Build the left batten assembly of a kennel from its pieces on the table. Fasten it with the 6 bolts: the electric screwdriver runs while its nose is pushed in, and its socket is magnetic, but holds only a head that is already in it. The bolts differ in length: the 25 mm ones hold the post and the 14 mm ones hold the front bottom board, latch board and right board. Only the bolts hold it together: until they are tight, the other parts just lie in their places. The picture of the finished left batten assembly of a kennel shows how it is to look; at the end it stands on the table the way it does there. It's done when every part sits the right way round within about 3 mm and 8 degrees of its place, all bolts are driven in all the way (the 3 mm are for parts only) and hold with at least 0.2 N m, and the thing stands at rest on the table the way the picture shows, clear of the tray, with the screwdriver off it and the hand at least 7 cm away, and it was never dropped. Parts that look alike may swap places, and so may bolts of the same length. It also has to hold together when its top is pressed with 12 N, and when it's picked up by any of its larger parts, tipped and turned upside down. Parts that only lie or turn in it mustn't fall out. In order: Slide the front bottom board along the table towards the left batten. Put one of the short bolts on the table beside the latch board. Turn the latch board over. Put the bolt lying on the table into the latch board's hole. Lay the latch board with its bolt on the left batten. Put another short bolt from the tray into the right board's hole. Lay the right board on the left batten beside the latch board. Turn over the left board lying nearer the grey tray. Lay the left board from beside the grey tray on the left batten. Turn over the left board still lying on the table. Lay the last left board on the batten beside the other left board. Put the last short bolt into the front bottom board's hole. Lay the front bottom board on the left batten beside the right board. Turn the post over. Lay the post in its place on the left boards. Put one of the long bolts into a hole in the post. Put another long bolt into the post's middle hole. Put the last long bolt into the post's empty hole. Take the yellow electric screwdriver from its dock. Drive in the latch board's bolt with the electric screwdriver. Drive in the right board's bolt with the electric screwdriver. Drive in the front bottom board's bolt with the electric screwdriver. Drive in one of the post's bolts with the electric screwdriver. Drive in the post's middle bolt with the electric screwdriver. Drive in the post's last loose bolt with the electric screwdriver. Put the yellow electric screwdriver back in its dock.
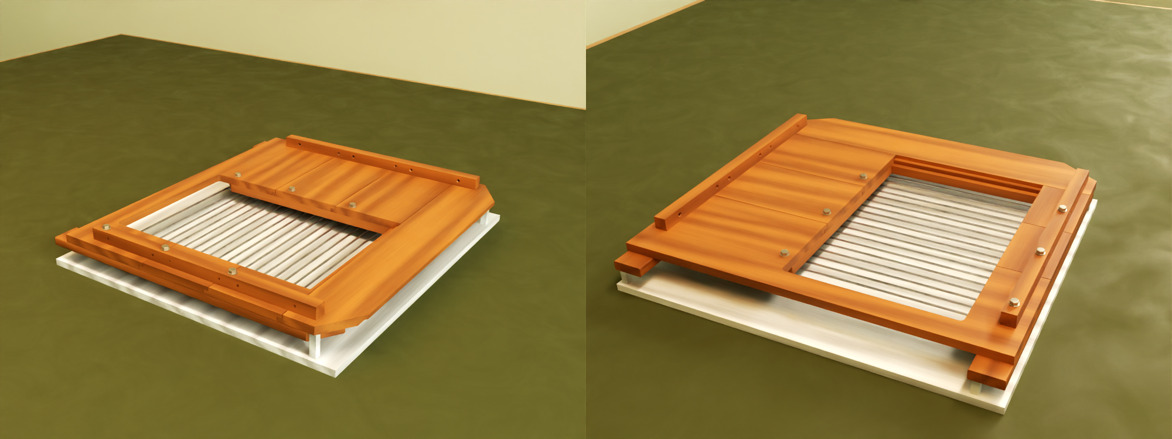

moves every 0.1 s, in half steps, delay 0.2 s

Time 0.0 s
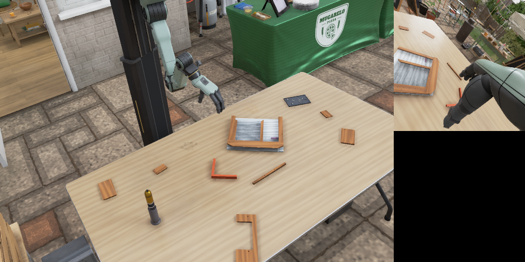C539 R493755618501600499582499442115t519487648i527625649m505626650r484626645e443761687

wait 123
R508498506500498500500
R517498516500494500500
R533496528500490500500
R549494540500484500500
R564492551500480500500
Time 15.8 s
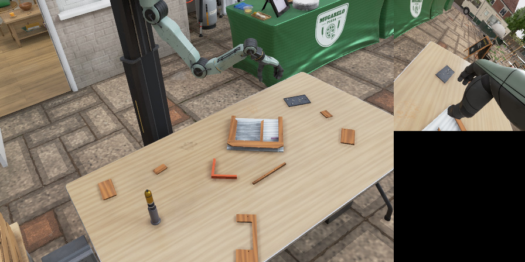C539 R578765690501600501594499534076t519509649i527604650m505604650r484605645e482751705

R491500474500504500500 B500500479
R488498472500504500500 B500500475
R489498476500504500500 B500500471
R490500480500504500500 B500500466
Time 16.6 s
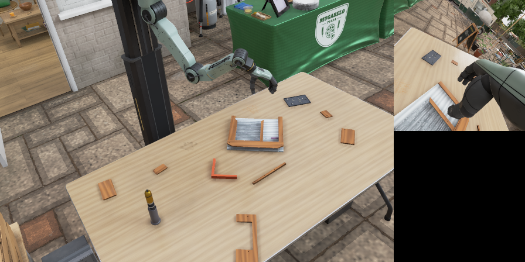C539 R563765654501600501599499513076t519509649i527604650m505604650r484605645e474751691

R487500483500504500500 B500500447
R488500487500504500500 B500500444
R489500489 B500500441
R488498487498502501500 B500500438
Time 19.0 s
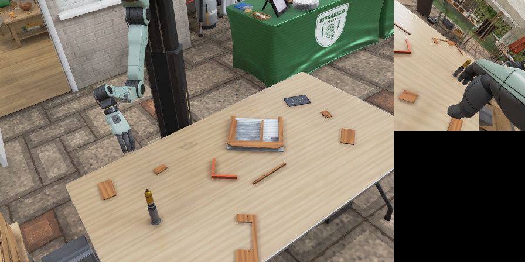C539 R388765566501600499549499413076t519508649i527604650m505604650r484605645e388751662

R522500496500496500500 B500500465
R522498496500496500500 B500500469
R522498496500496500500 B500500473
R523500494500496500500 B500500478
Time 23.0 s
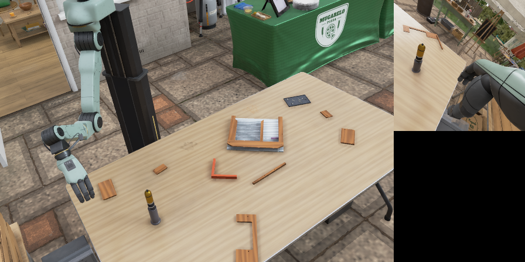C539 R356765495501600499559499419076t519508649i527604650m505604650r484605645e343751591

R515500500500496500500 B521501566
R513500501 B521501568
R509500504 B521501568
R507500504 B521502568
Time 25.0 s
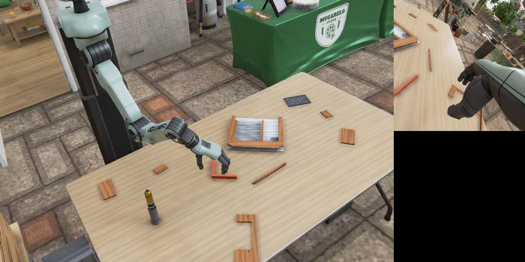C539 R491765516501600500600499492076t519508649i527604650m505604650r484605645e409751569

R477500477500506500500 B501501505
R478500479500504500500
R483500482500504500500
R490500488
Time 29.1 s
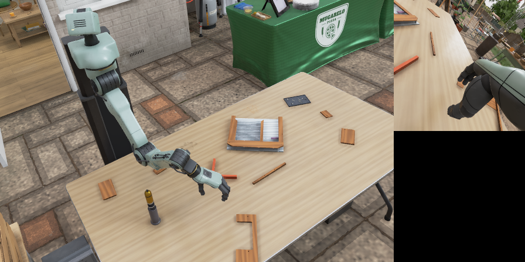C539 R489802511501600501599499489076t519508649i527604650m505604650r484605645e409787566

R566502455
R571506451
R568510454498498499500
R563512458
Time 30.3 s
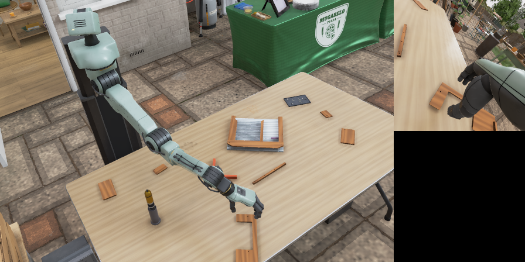C539 R522809488500600501600500491076t519508649i527604650m505604650r484605645e432751547

hold
hold
hold
hold
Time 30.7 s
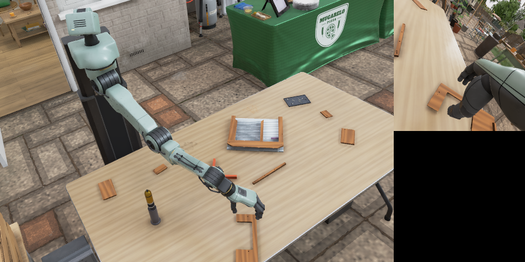C539 R523808488501600501600499491076t519508649i527604650m505604650r484605645e432751547

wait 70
R501506502
R501520510
R503540520
R506558529498500501500
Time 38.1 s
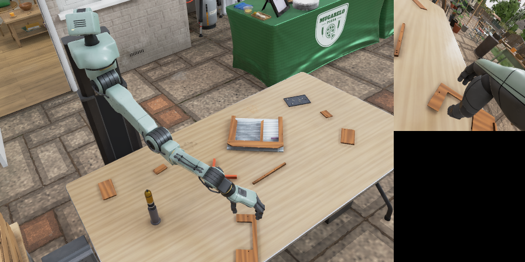C539 R523809488501600501600499491076t519508649i527604650m505604650r484605645e432751547

R506562529
R503552520
R501538510
R499530504
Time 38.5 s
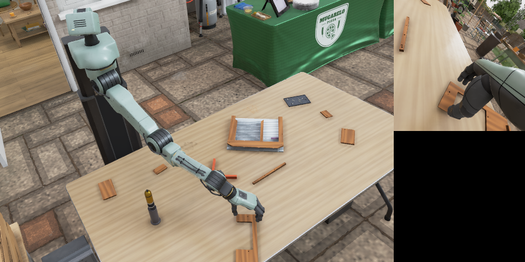C539 R524822494501600500600499491076t519508649i527604650m505604650r484605645e432757551

R500522500t500501500i500499500m500499500r500499500
R499512498t500504500i500501500
R498508499t500508500i500498500m500498500
R498508501t501512500i500496500m500497500r500499500
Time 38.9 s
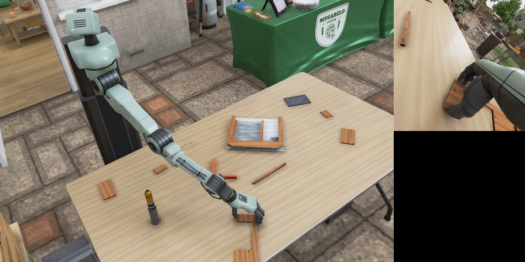C539 R524827495501600500600499491076t519509649i527604650m505603650r484604645e433757552

Ri500495500m500496500
Rt501506500i500497500r500494500
Rt501511499i500495499m500495499
Rt501521497i500490499m500493499
Rt502528496i500488499m500491499
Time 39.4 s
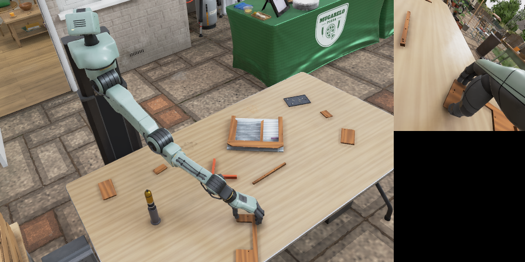C539 R524827495501600500600499491069t519513649i527601650m505603650r484603645e433756551

hold
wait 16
R497508505
R494506510500498500500
R492506517501494502500
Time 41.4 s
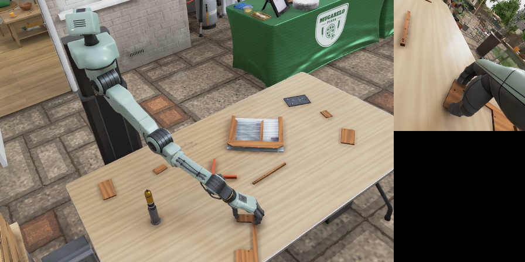C539 R524827495501600500600499491067t520514649i527599650m506603650r484598645e432757552

R487506522502494501500
R483506528502492501500
R479504531501488502500
R480504533501486502500i500487499
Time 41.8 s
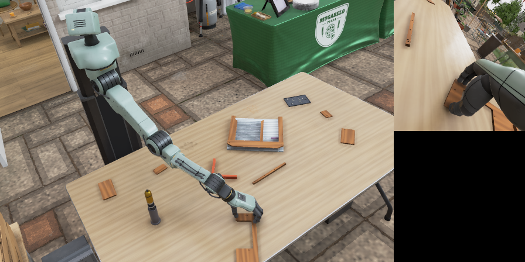C539 R523827497502600499600498493067t519516649i527600650m505604650r484598645e430762554

R479504535502486501500
R479504535502484501500
R478506533502480501500
R478506533502480501500
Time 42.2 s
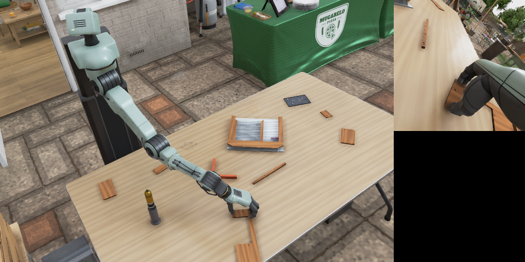C539 R519827504502600499600498502067t519516649i527600650m505604650r484598645e426771558

R478506533501480502500
R478504533502478501500
R478504533502476501500
R480504533502476501500
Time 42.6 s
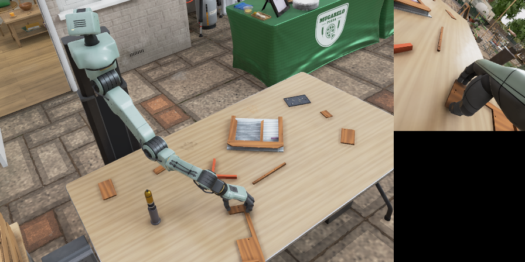C539 R514827510502600499599498517067t519516649i527600650m505604650r484598645e423775561

R479504531502476501500
R479504531501476502500
R481504530501476502500
R481504528502476501500
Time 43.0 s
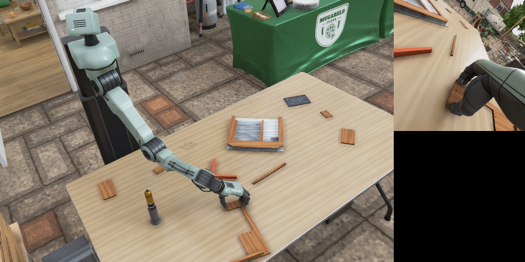C539 R510827517502600500594498534067t519516649i527600650m505604650r484598645e421778562

R482504526503476503500
R482504526501476502500
R482504526501476502500
R482504526501476502500
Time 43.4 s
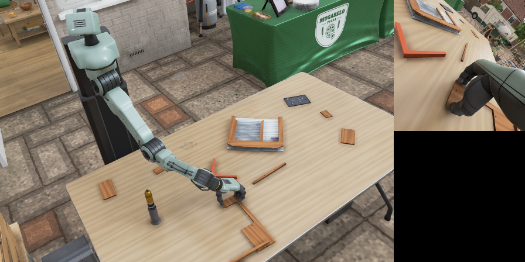C539 R506827523502600500587498550067t519516649i527600650m505604650r484598645e420779563

R484504525501476502500
R484504523501476502500
R486504523501476502500
R486504523501476502500
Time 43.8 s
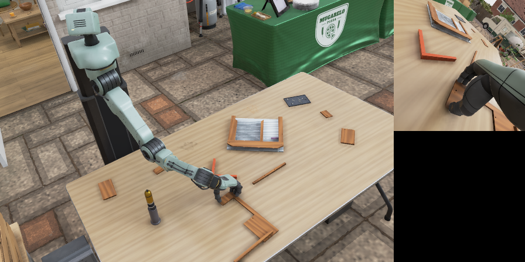C539 R502827528502600500577498564067t519516649i527600650m505604650r484598645e420780564

R486504523501476502500
R485504521501478502500
R487504520501480504500
R488504516501482502500
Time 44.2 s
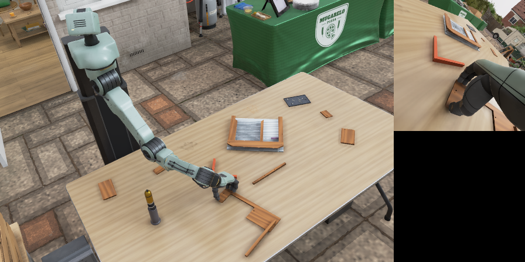C539 R499827532502600500564498577067t519516649i527600650m505604650r484598645e420780564

R489504513501486502500
R493504510501490502500
R496504507501492502500
R495504505501494502500
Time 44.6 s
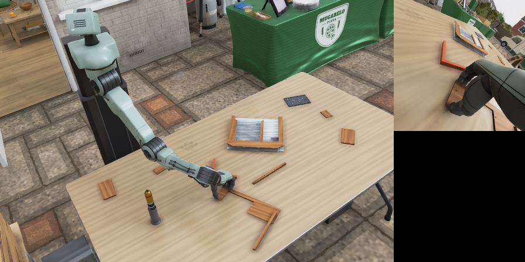C539 R497827535502600501555498584067t519516649i527600650m505604650r484598645e421780565

R497504505
hold
hold
hold
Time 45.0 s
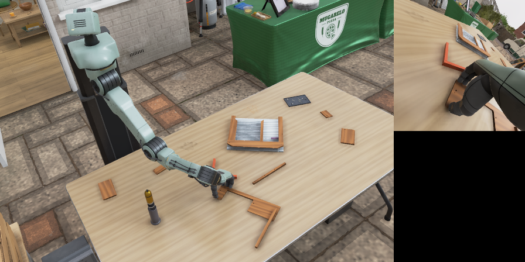C539 R496827536501600501551499586067t520516649i527600650m505604650r484598645e421779565

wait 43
Rt501522497i500489500m500490499
Rt501511499i500495500m500494499r500503500
Rt500497500i501501500m500499500r500506500
Rt500492500i501504500m500501500r500506500
Rt500491500i501505500
Rt500492500i500505500
Rt500495499
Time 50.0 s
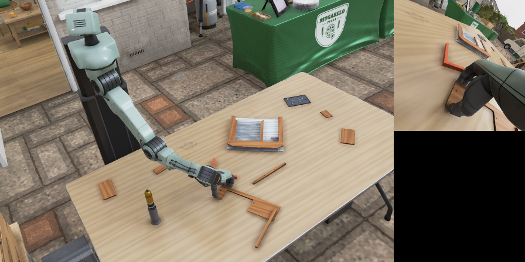C539 R496827537501600501551499586071t519512649i527602650m505603650r484604645e422779565

Rt500497499
R500502500t500499500i500501500
R499498498t500502500i500499500
R499486498
R500468500
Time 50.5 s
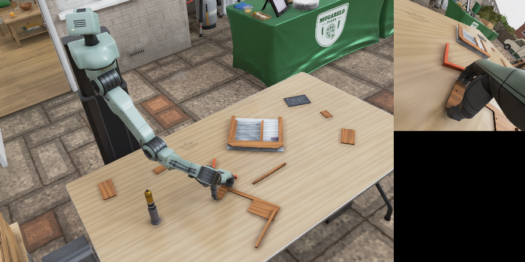C539 R496827537501600501550498586080t519505648i527605650m505604650r484604645e421779565

R500452500t500501500i500499500
R500444500
R500448500
R500462500
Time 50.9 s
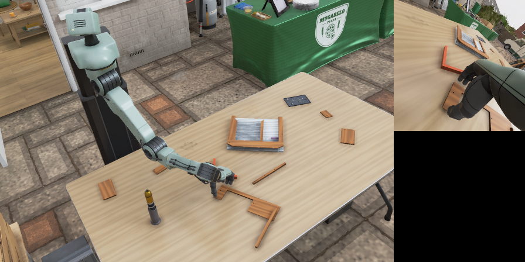C539 R496821537501600501551499586078t519508648i527604650m505604650r484604645e422779565

R500478500
R500490500
hold
hold
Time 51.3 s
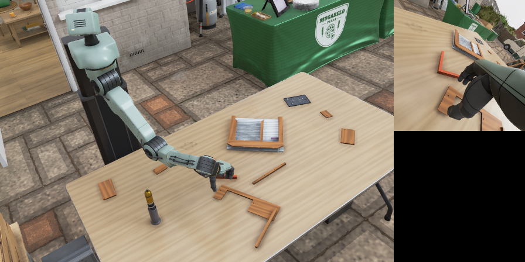C539 R496813537501600501551499586077t519508648i527604650m505604650r484604645e423777564

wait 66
Rt500499500i499502500m500496499
Rt500493501i497509501m500476491r500488499
Rt500486501i495512501m501457470r500461482
Rt500485500i494516498m502457452r502447454
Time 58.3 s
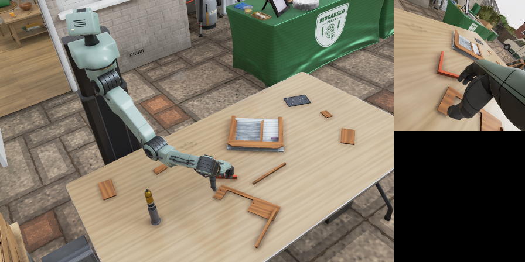C539 R496812537501600501551499586077t519508648i527604650m505603650r484604645e423777563

Rt501487498i496512497m504475454r503463444
Ri498507498r502485460
Rt500496499m500499490
Rm500500496r500499493
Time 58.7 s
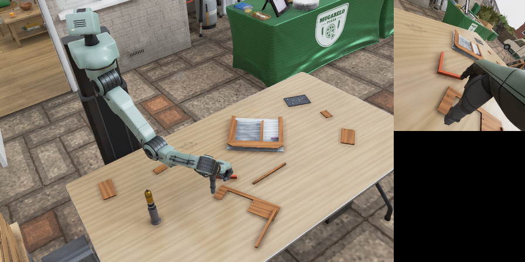C539 R496812537501600501551499586077t519492649i521621650m507556609r485554611e423777563

Rr500501495
hold
hold
hold
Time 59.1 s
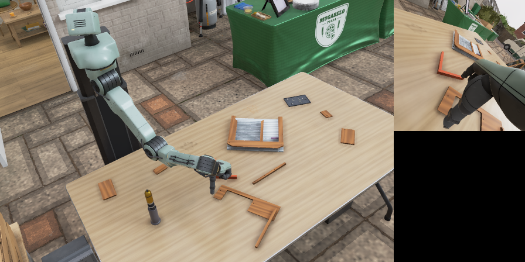C539 R496812537501600501551499586083t520487647i520625648m508552590r486548581e423777563

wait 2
R500498506500502500500t500503501i500497501
R502496516501504502500t500507501i500494501
R505494532501510502500t500510501i500491501
R507488548503514503500t500511500i500490500
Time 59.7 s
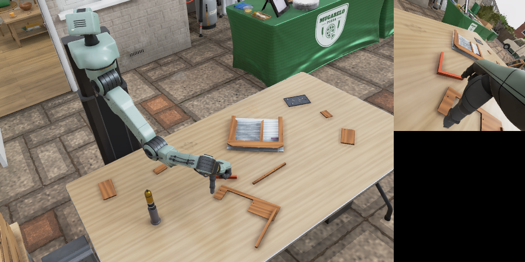C539 R496812538501600501551499586080t520488648i520623649m508552590r486549580e423778564

R510488566504520505500t500510500i500490500
R514488581504524505500t499510500i499490500
R514490589505526505500t500510500i499490500
R514492594507528504500t500510496i500490493
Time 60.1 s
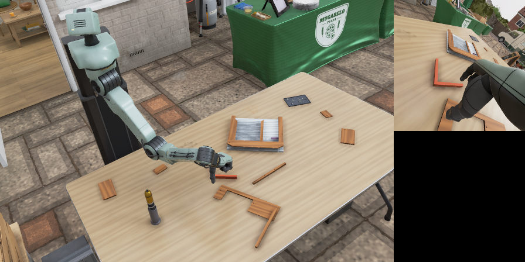C539 R498809550498600503562499578060t520502649i520609650m508552590r486549580e422782570

R514498594507528504500t501510489i501490488
R514502594507526504500t501510484i502491484
R514506594507526504500t501506488i502491488
R515508591507528504500t502506490i502491493
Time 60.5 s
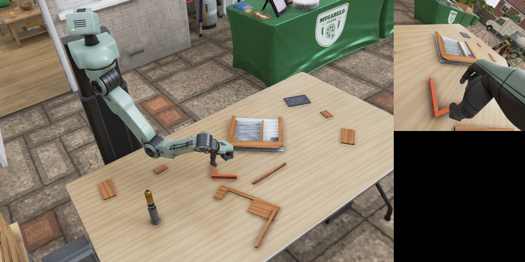C539 R501808571495600508577499563038t520517641i520594640m508552590r486549580e418790582

R513510584507526504500t501507495i501491498
R510510572507522502500t501509497i501491499
R507510554504516501500t500509499i501490500
R504508536504510501500i501490500
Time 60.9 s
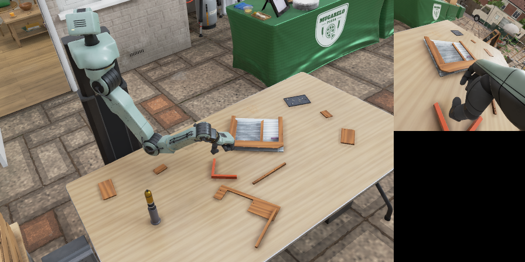C539 R504810591493599514588499547023t522525629i523583631m508552590r486549580e414796593

R502504520504506499500t500506500i501495500
Rt500507500i500496500
R500500500500500500500t500508500i500498500
Rt500498499i500497499
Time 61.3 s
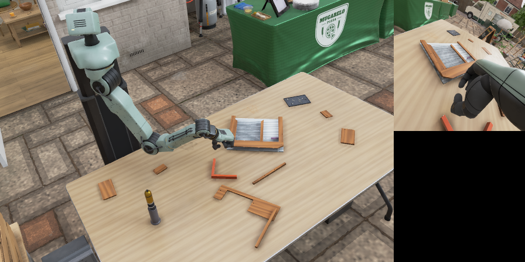C539 R504811598494598517592498540009t522535629i524573631m508552589r486549580e411798598

Rt501502498i502492497m500500497r500500497
Rt501508496i502488494m500500496r500500496
Rt502513494i503487493m500500496
Rt501510496i501494497m500500496r500500497 B500500499
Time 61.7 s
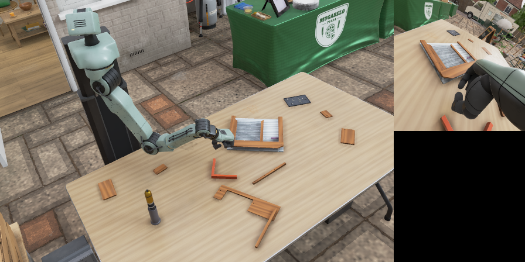C539 R505811598494598517592499540001t523539627i525566629m508552588r486549578e411798598

R499500496t499497503i498510505m500500504r500500504 B499500496
R497500490500502500500 B497500490
R495500483500504500500t499496503 B495500484
R492500479500504500500i499503501r500500501 B493500480
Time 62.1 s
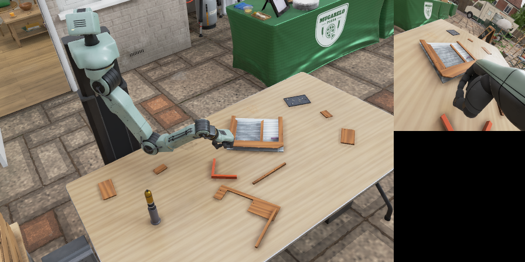C539 R504811596494598517592499539000t523545626i525565628m508552587r486548578e411798598

R492500477500504500500 B491500475
R492500477500504500500 B490500469
R492498477500506500500 B489500464
R490498480 B487500461
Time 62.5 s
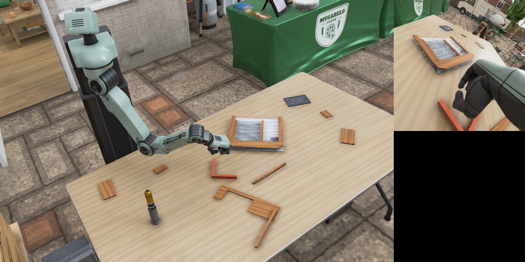C539 R498811585496598517596499530001t522542628i524571630m508552589r486549580e407799596

R491500482500504500500 B486501456
R491500482500504500500 B484501452
R489500482500504500500 B483501449
R490498486 B482501446
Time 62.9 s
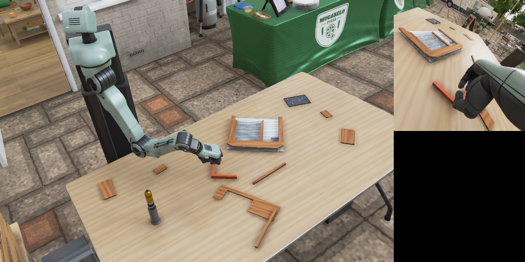C539 R486811568499598518599499513001t522542628i524571630m508552589r486549580e399799594

R490498486498504501500 B481501442
R490500488 B480501439
R491500490500502500500 B480501437
R492500492500502500500 B479501435
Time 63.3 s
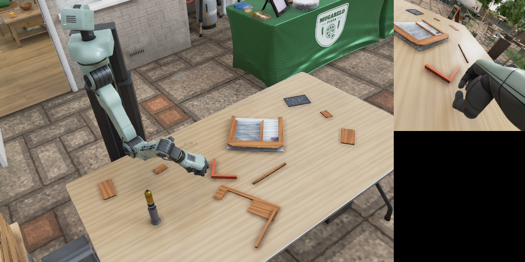C539 R468811552502598517600499494001t522542628i524571630m508552589r486549580e387799595

R493500491500502500500 B478502433
R494500493500502500500 B478502432
R495498495 B477502433
R498500499 B477502433
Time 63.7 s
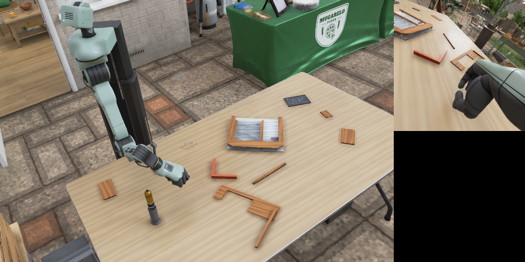C539 R443811538506598517596499472001t522542628i524571630m508552589r486549580e375799598

B477502432
B478502432
B478502434
R502500501 B478502435
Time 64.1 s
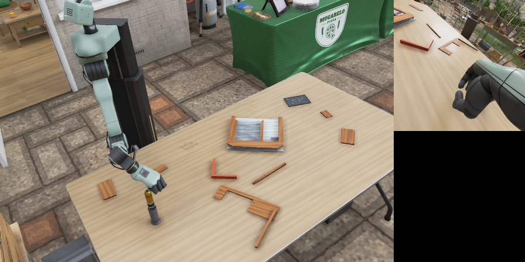C539 R420811532509598515589499454001t522542628i524571630m508552589r486549580e363799605

R505500503 B479502436
R507500502 B480502438
R508500500500498500500 B480501441
R511500501 B481501444
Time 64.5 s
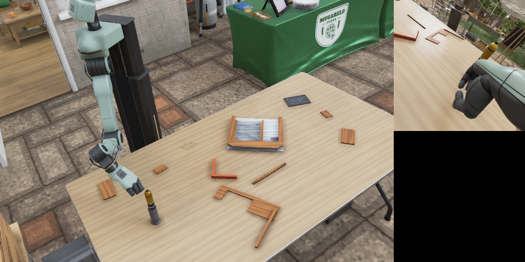C539 R393811531512598512576499435001t522542628i524571630m508552589r486549580e354799614

R513500503500498500500 B483501445
R511500501 B484501448
R510500499500498500500 B484501453
R516500500500496500500 B486501456
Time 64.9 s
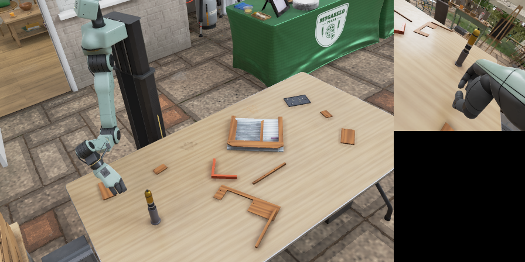C539 R374811535514598510565499424001t522542628i524571630m508552589r486549580e349799622

R521500500500496500500 B488501461
R520500498500496500500 B489501465
R518500499500496500500 B490501470
R520500498500496500500 B492501475
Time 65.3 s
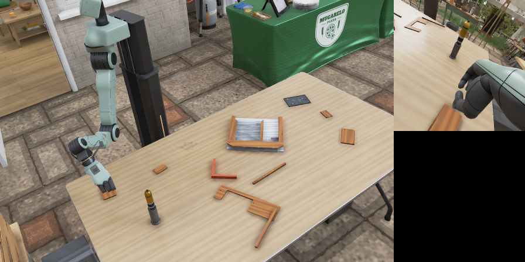C539 R362811539515598509556499417001t522542628i524571630m508552589r486549580e346799629

R522500498500496500500 B494501480
R522500498500496500500 B495501485
R522500498500496500500 B497501490
R524500497500496500500
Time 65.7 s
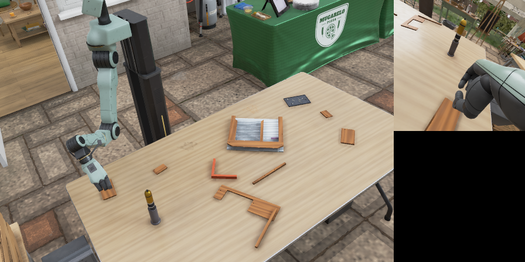C539 R359811541516598508553499415001t522542628i524571630m508552589r486549580e346799633

R522500498500496500500 B498501498
R516500498500496500500 B493501499
R513500501 B486501500
R511498503500498500500 B480501502
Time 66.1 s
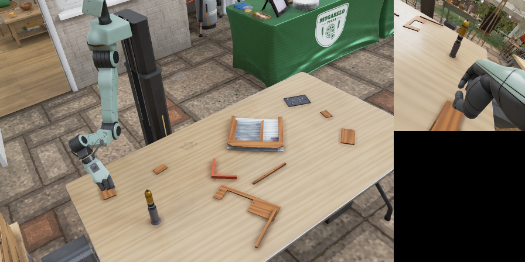C539 R363811542515598509554499416001t522542628i524571630m508552589r486549580e347798633

R511498501 B475500505
R512500499500498500500 B470500507
R510500499 B464500506
B459500506
